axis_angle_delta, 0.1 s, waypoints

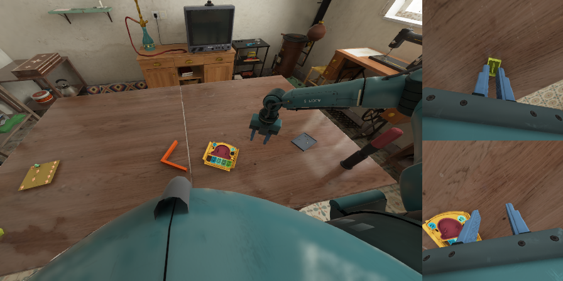R 460 -304 88, 0 0 -100, -53 -85 0, 48. L 297 691 30, -1 0 -100, -74 -67 1, 14. Base. Camera 104 -15 577, 62 -12 -77, -20 -98 0

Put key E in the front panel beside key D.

right position: 0.0 0.0 0.0; rotation: -0.45 -0.89 -0.07 0.9
left position: 0.0 0.0 -0.4; rotation: 0.20 -0.93 -0.32 0.5
base: 0.0 0.0 0.0
